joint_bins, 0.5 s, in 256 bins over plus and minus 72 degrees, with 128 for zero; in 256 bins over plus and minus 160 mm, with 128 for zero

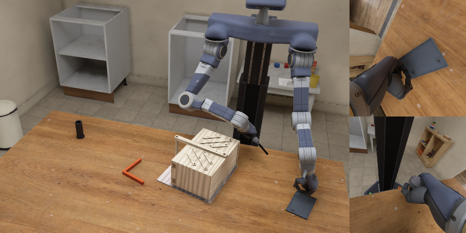R joints 24 35 -89 89 77 -95 -70, 211 -8 91, -21 -21 -95, -79 62 4, 0, tips 35 64 103, 20 38 67, 5 37 67, -9 33 63, -22 31 61. L joints 17 36 -15 56 -3 -102 74, 490 293 45, -29 -43 -85, -3 -89 46, 0, tips 18 -38 106, 20 -50 108, 7 -45 65, -10 -42 58, -22 -41 52. Torso joints 652. Base. Camera 1864 80 1230, -81 -23 -53, -28 96 2

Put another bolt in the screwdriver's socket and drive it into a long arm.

128 128 128 128 128 128 128 0 128 128 128 128 128 128 128 128 128 128 128 128 128 128 128 135 127 131 131 152 128 75 0 128 128 128 128 127 128 128 128 128 128 128 128 128 128 128 128 128 128 128
